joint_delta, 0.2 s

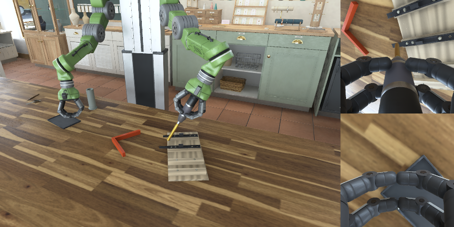R joints 1 -31 73 37 28 -81 86, 472 -181 39, 18 8 -98, 42 -91 0, 0, tips 18 -7 129, 18 6 128, -18 7 129, -18 -7 129. L joints 33 27 40 21 66 -119 -85, 570 383 168, 11 -45 -88, 9 89 -44, 14, tips 19 16 130, 18 -14 130, -18 -9 129, -18 10 129. Torso joints 801. Base. Camera 1371 530 589, -86 -21 -46, -23 97 -1

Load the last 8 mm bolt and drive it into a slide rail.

R482492495523528504362500t500501499i500499499m500497498r500503498 L457463569486509467589486t500493495i501512492m501503498r501494496 B500500500
